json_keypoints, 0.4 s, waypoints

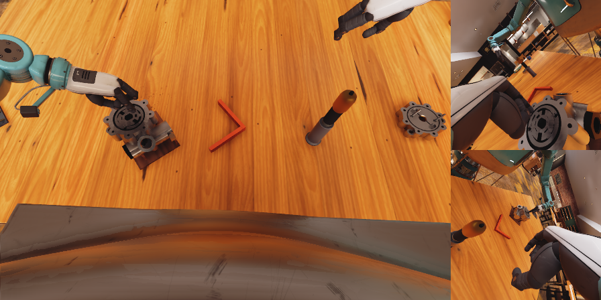R 531 -245 283, 35 12 -93, -23 97 3, 30, tips 18 19 118, 16 80 122, 5 47 95. L 423 253 142, 4 -32 -95, -10 94 -32, 0, tips 21 -44 80, 17 -47 124, 6 -44 74. Base. Head 3 66. Camera 122 3 594, 40 2 -92, 4 -100 0
{"right": {"points": [489.1, -258.8, 394.7, 537.0, -269.1, 282.4, 525.4, -220.8, 284.1], "thumb": [18.2, 18.6, 117.8], "index": [16.1, 79.8, 121.8], "middle": [5.4, 46.6, 94.5]}, "left": {"points": [417.7, 290.9, 255.8, 421.7, 261.9, 139.0, 423.6, 243.1, 145.5], "thumb": [20.5, -44.2, 80.1], "index": [17.2, -47.4, 124.4], "middle": [6.3, -43.7, 74.1]}, "base": [0.0, 0.0, 0.000], "head": [0.044, 1.159]}

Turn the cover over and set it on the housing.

{"right": {"points": [489.4, -258.5, 394.7, 544.8, -301.2, 281.3, 518.0, -188.4, 285.1], "thumb": [15.9, -11.9, 123.1], "index": [21.6, 106.0, 124.6], "middle": [4.2, 105.3, 125.2]}, "left": {"points": [417.8, 290.9, 255.8, 421.7, 261.9, 139.0, 423.6, 243.1, 145.5], "thumb": [20.5, -44.3, 80.2], "index": [17.2, -47.0, 124.4], "middle": [6.3, -43.2, 74.0]}}
